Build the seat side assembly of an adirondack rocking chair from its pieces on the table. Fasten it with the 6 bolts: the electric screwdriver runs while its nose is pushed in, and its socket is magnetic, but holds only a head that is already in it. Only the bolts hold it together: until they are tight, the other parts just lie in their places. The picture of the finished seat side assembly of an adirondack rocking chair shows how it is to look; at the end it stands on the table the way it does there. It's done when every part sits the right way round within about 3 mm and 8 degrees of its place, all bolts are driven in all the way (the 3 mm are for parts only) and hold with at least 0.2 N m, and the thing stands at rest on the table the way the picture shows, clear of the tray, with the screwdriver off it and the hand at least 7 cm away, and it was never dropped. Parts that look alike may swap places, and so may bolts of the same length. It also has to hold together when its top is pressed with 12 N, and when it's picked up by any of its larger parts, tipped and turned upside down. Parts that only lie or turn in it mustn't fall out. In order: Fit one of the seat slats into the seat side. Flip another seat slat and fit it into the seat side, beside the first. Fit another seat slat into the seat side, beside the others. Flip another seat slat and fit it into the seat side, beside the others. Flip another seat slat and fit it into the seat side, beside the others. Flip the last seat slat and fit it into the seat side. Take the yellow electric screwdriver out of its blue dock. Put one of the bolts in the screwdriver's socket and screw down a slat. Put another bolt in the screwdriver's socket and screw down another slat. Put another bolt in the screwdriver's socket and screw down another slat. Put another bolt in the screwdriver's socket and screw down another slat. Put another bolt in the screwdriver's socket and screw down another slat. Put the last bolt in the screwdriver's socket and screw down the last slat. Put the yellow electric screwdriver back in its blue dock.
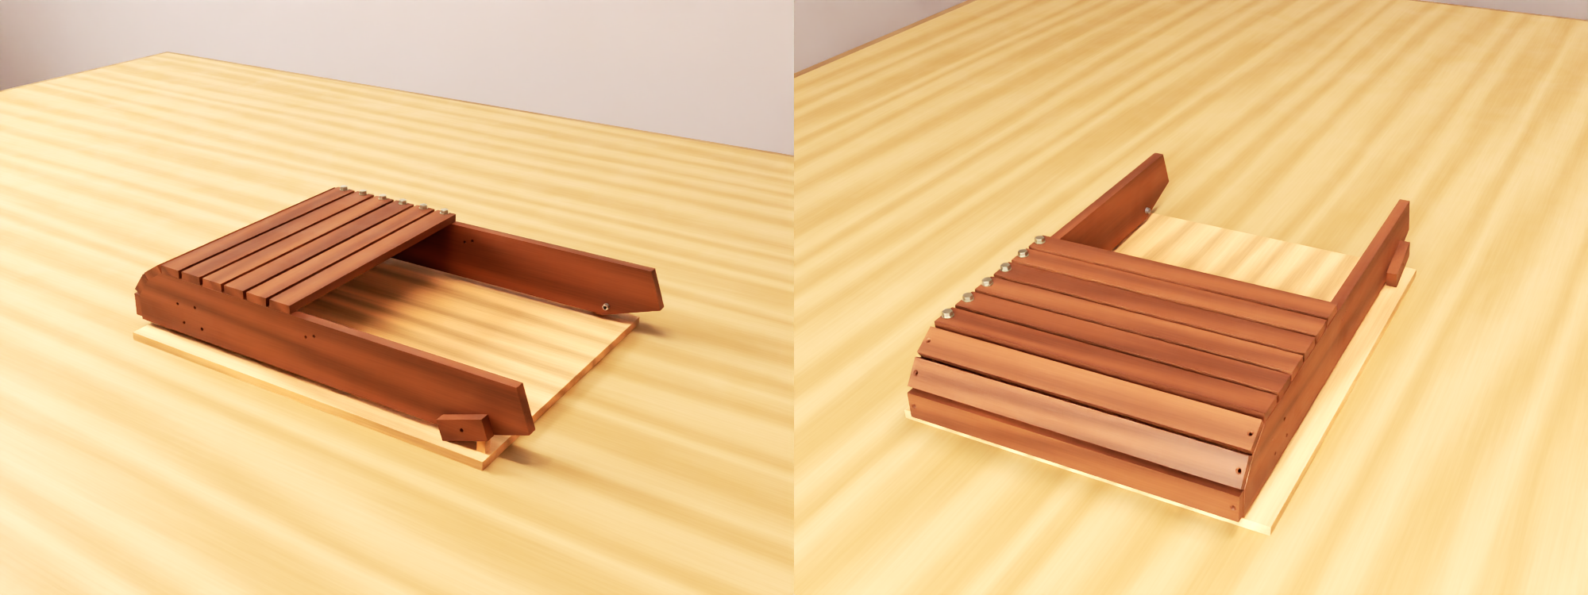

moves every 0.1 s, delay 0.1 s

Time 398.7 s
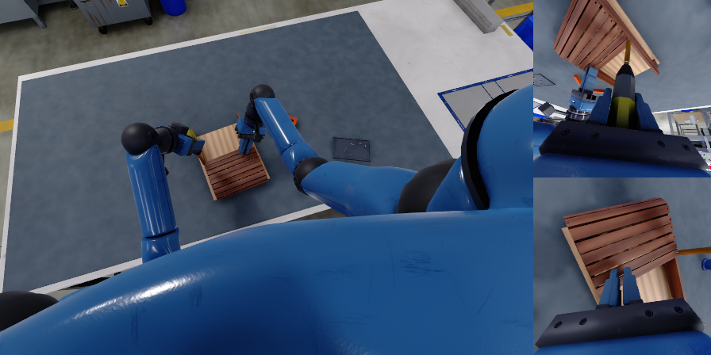C569 R478705354467588466411459480010e529639303 L445669345525584548412499548038e442651245

hold
R500503499
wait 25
L500502501
hold
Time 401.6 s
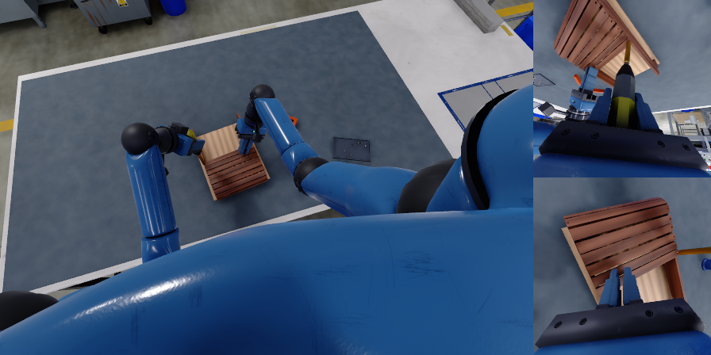C569 R478705354468588466411459480010e529639302 L445669345525584548412499548038e442651245

L500502500
hold
hold
hold
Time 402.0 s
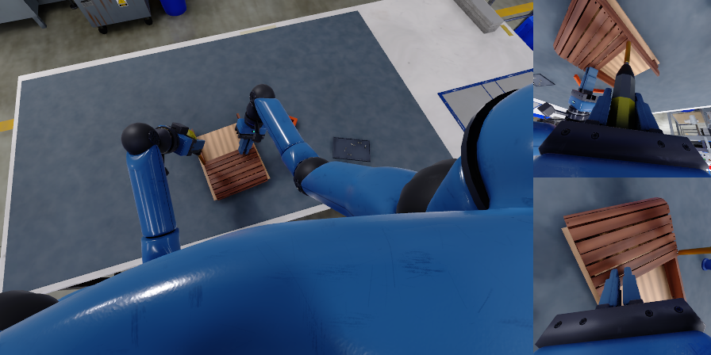C569 R478705354468588466411459480010e529639303 L445670345525584548412499548038e442651245

L500502501
hold
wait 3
L500503500
hold
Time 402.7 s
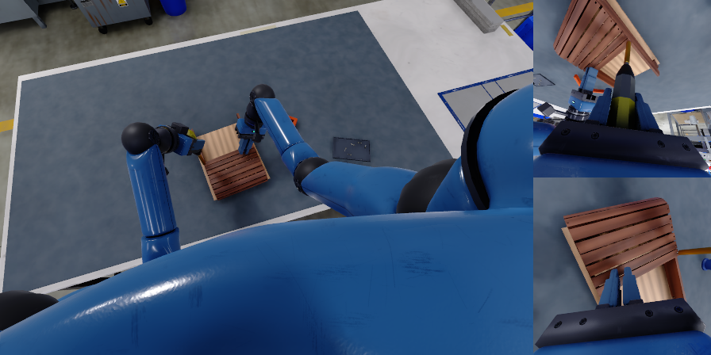C569 R478705354468588466411459480010e529639303 L445670345525584547412499548038e442651245

hold
hold
hold
hold
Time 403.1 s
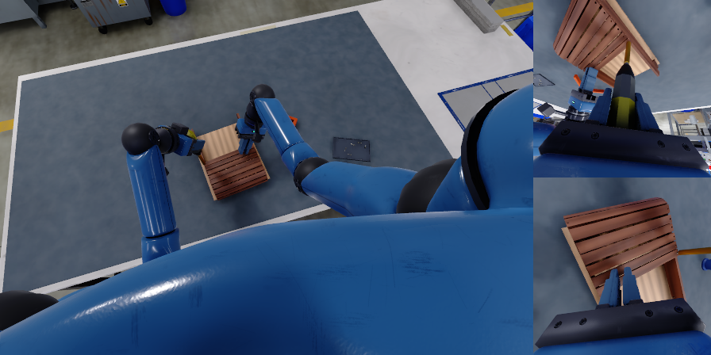C569 R478705354467588466411459480010e529639303 L445670345525584548412499548038e442651245

hold
hold
hold
L500503500
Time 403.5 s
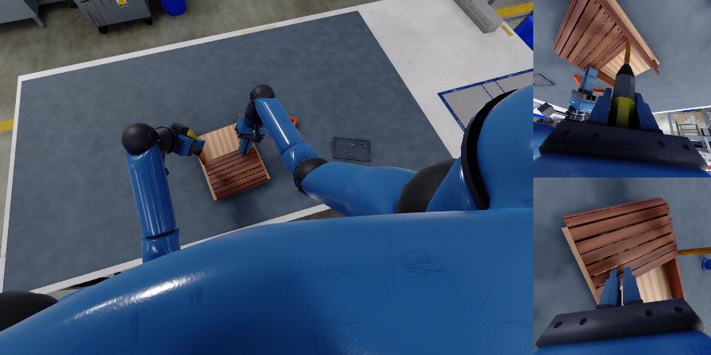C569 R478705354467588466411459480010e529639303 L445670345525584548412499548038e442651245

hold
hold
hold
L501503501
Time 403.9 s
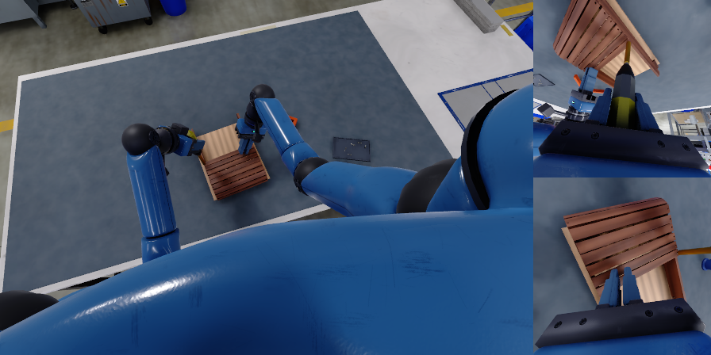C569 R478705354467588466411459480010e529639303 L445670345525584548412499548038e442651245

hold
hold
hold
hold
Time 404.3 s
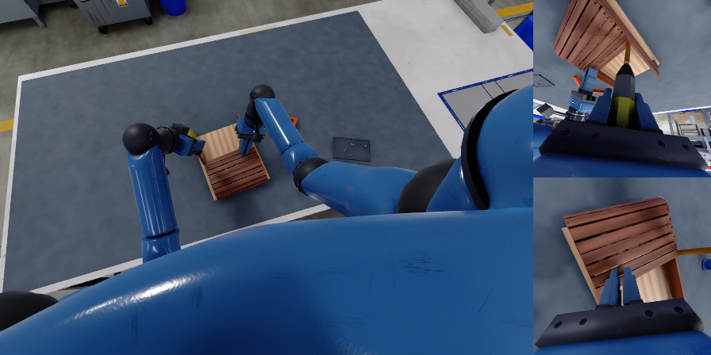C569 R478705354468588466411459480010e529639303 L445670345525584547412498548038e442651245

L500503500
hold
hold
hold
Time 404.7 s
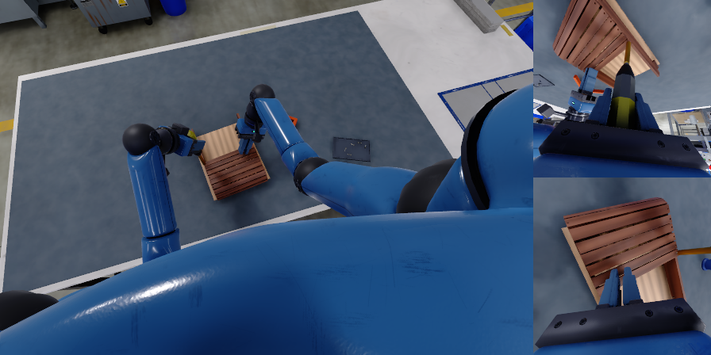C569 R478705354468588466411459480010e529639303 L445670345525584548412498548038e442651245

hold
hold
hold
hold
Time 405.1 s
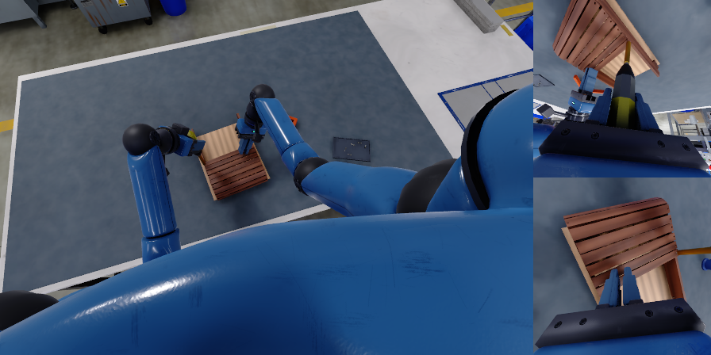C569 R478705354467588466411459480010e529639303 L445670345525584548412498548038e442651245

hold
L500503500
hold
hold
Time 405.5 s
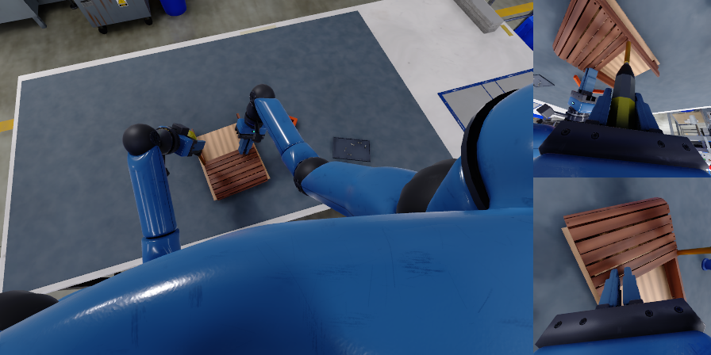C569 R478705354467588466411459480010e529639303 L445671345525584548412498548038e442651245

hold
hold
L500503501
hold
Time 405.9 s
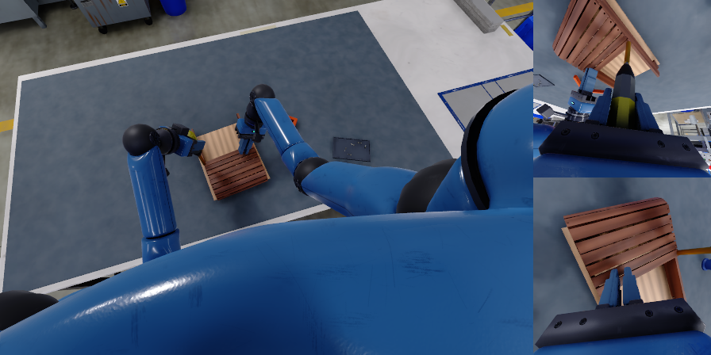C569 R478705354468588466411459480010e529639303 L445671345525584548412499548038e442651244

hold
hold
hold
hold
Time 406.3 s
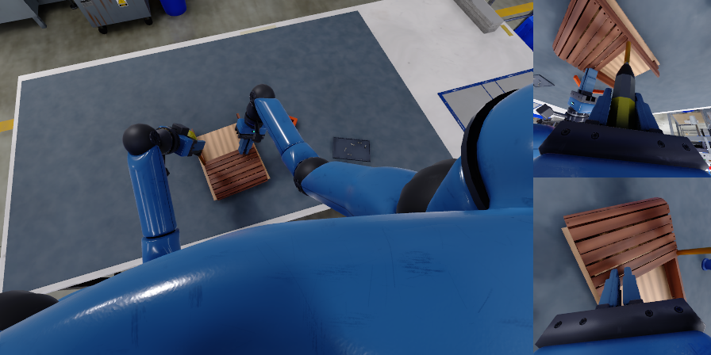C569 R478705354467588466411459480010e529639303 L445671345525584547412499548038e442651245

hold
hold
hold
L500503500
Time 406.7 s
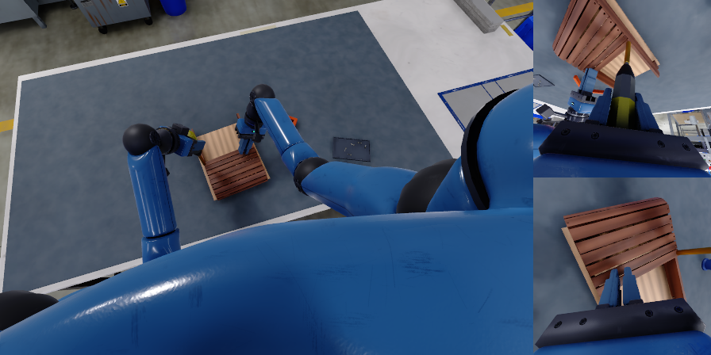C569 R478705354468588466411459480010e529639303 L445671345525584547412499548038e442651245

hold
hold
hold
L501503501
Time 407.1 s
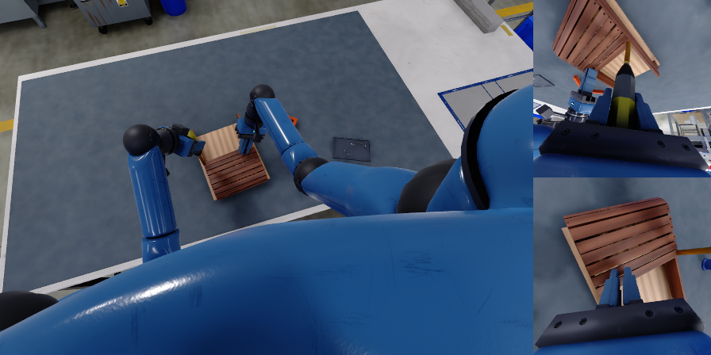C569 R478705354467588466411459480010e529639303 L445671345525584548412499548038e442651245

hold
hold
hold
hold
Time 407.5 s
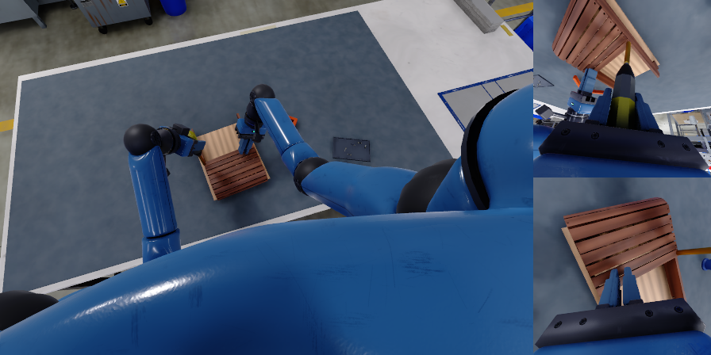C569 R478705354468588466411459480010e529639303 L445671346525585547412498548038e442651245

hold
hold
hold
hold
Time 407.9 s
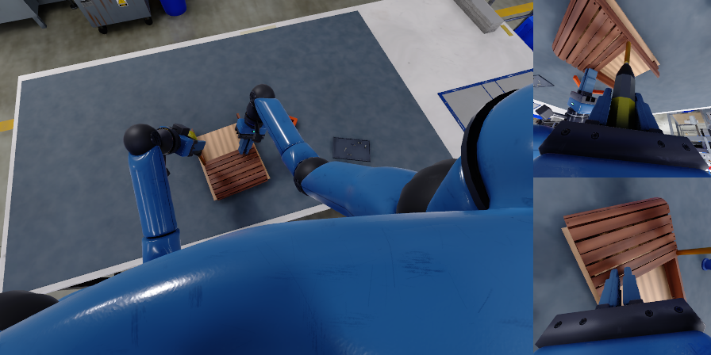C569 R478705354468588466411459480010e529639303 L445671346525585547412498548038e442651245

hold
hold
hold
hold
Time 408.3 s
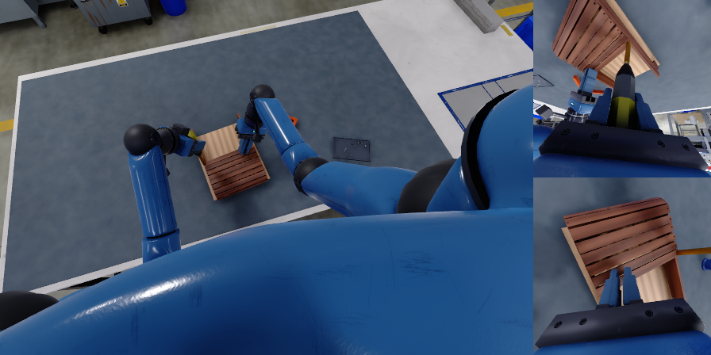C569 R478705354468588466411459480010e529639303 L445671346525585547412498548038e442651245

hold
L500501500
L500500500
L500498500
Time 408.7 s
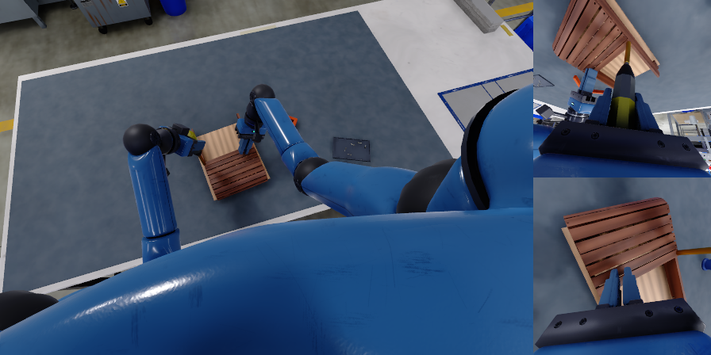C569 R478705354468588466411459480010e529639303 L445671345525584548412499548038e442651245

L500496500
L500492500
L500486500
R500502499 L500485500
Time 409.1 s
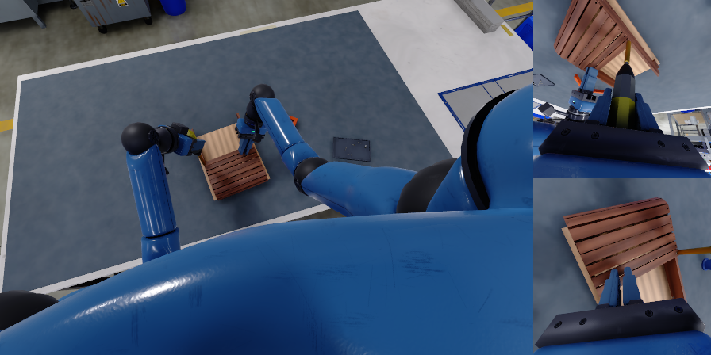C568 R479702358468588465411459479010e531637307 L446666349525585547412499548038e444648249

L500488501
L500492501
hold
hold
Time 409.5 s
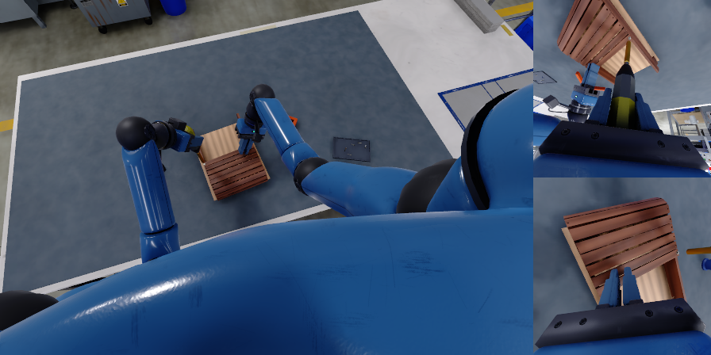C568 R479702358468588465411459479010e531637307 L446662349525585547412499548038e443648251

R500503499
hold
hold
hold
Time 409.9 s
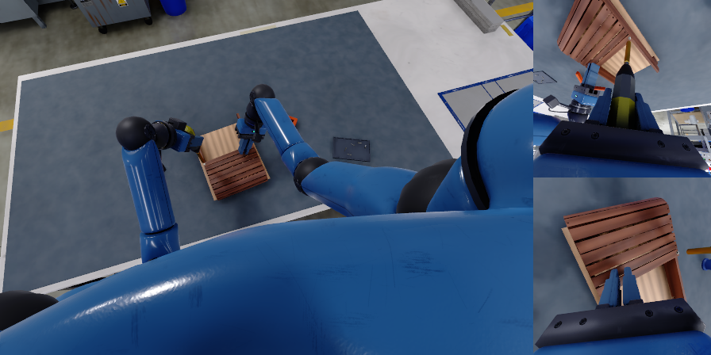C568 R479702358468588465411459479010e530637307 L446662349525585547412499548038e443648251

hold
hold
hold
hold
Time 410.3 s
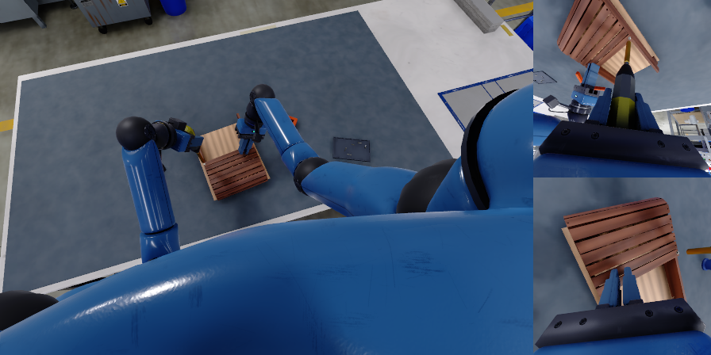C568 R479702358468588465411459479010e531637307 L446662349525585547412499548038e443648251

hold
hold
hold
hold
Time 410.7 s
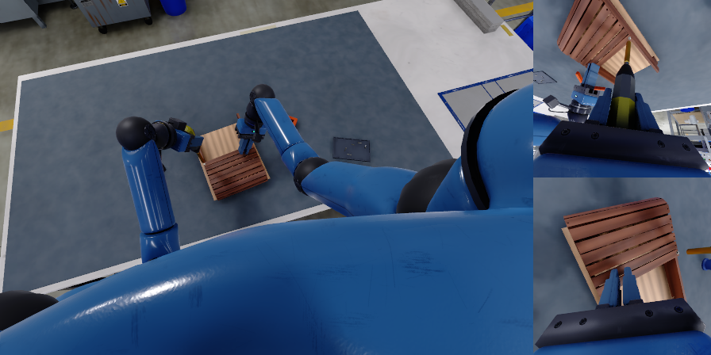C568 R479702358468588465411459479010e531637307 L446662349525585547412499548038e443648251

hold
hold
hold
hold
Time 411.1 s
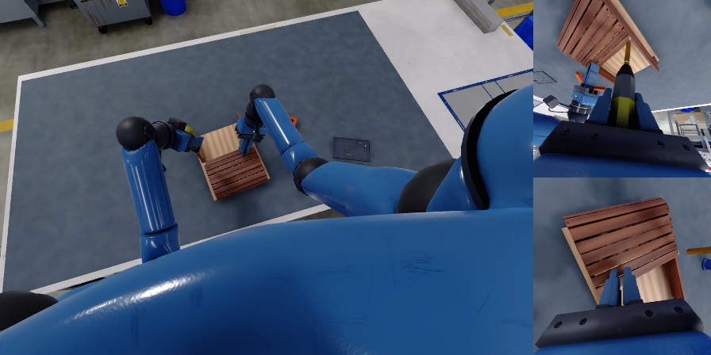C568 R479702358468588465411459479010e530637307 L446662349525585547412499548038e443648251

hold
hold
hold
hold
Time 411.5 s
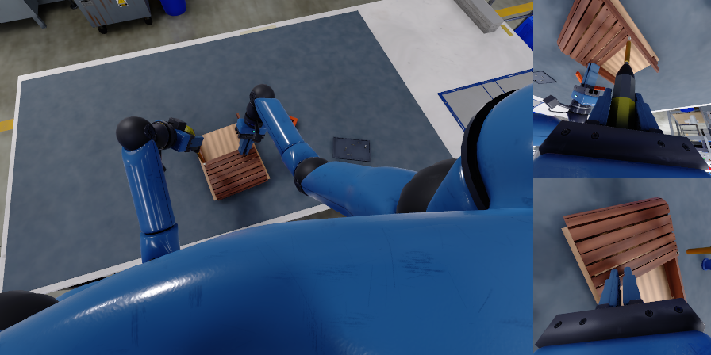C568 R479702358468588465411459479010e530637307 L446662349525585547412499548038e443648251

hold
hold
hold
hold
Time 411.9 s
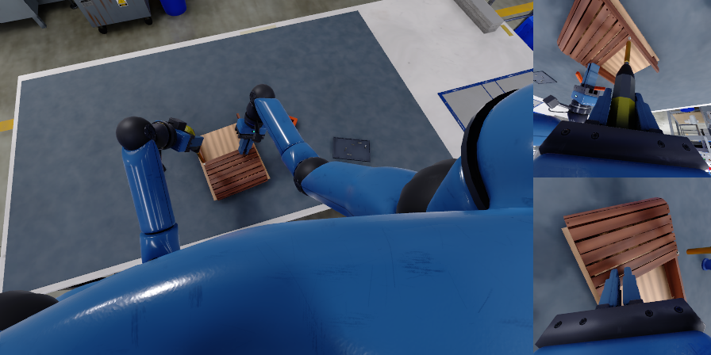C568 R479702358468588465411459479010e530637307 L446662349525585547412499548038e443648251

hold
hold
hold
hold
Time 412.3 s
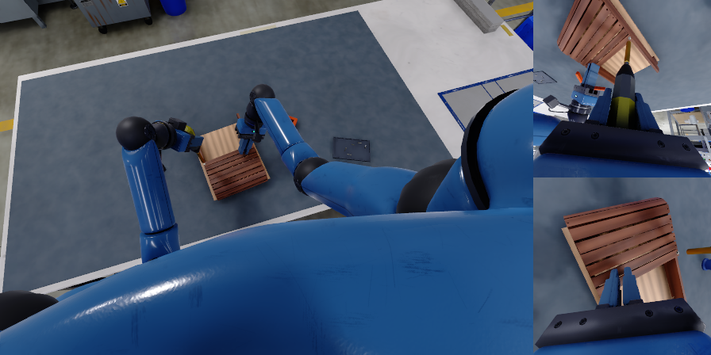C568 R479702358468588465411459479010e530637307 L446662349525585547412499548038e443648251

hold
hold
hold
hold
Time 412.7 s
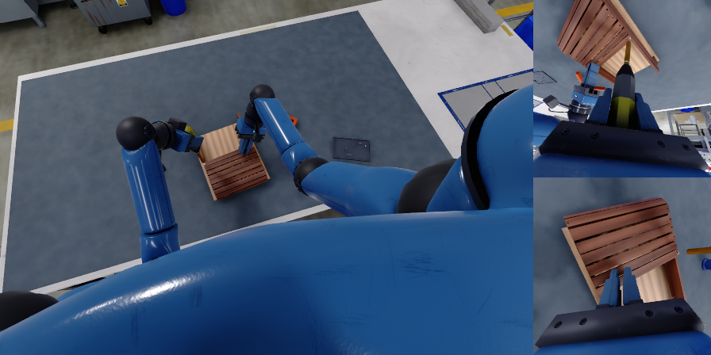C568 R479702358468588465411459479010e530637307 L446662349525585547412499548038e443648251

hold
hold
hold
hold
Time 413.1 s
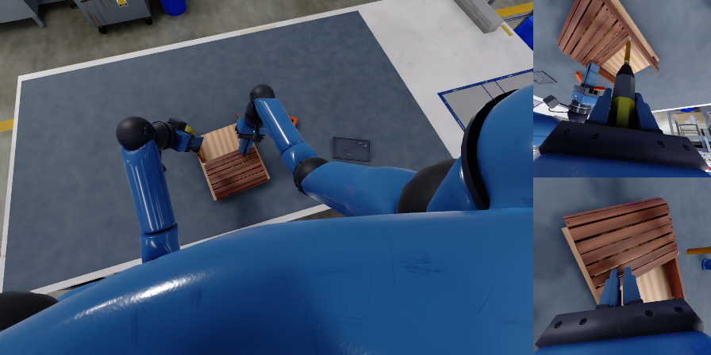C568 R479702358468588465411459479010e530637307 L446662349525585547412499548038e443648251

hold
hold
hold
hold
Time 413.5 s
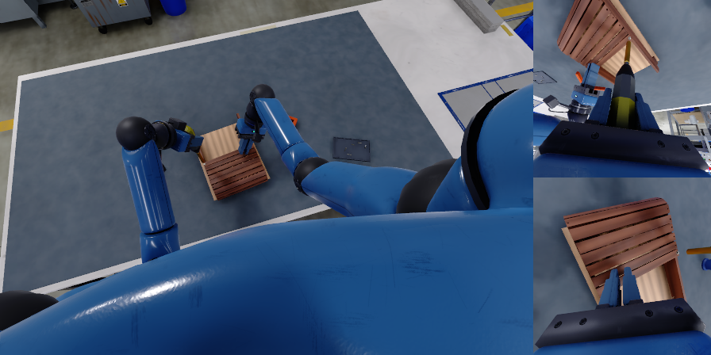C568 R479702358468588465411459479010e530637307 L446662349525585547412499548038e443648251

hold
hold
hold
hold
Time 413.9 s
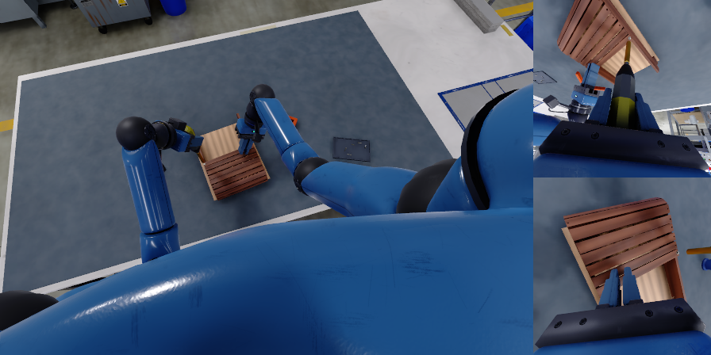C568 R479702358468588465411459479010e530637307 L446662349525585547412499548038e443648251

hold
hold
hold
hold
